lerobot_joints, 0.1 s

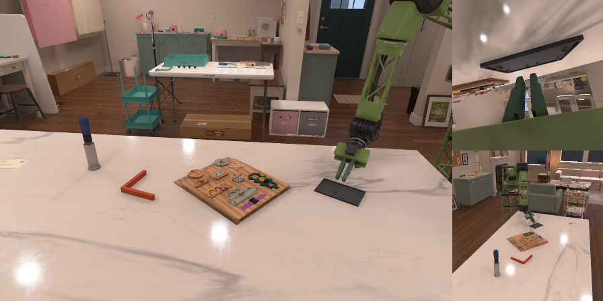R joints -4 71 102 150 51 4, 1000 153 37, 72 43 -55, -51 86 0, 11. Torso joints 816. Base. Camera 1682 812 593, -32 -83 -45, -93 36 0
{"j1.pos": -3.7, "j2.pos": 70.7, "j3.pos": 102.4, "j4.pos": 150.5, "j5.pos": 51.0, "j6.pos": 4.2, "grip.pos": 11, "t1.pos": 815.6, "forward.pos": 0.0, "left.pos": 0.0, "turn_left.pos": 0.0}

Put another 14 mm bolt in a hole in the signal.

{"j1.pos": -3.8, "j2.pos": 70.8, "j3.pos": 102.0, "j4.pos": 150.5, "j5.pos": 50.9, "j6.pos": 4.4, "grip.pos": 11, "t1.pos": 815.6, "forward.pos": 0.1, "left.pos": -0.1, "turn_left.pos": 0.0}
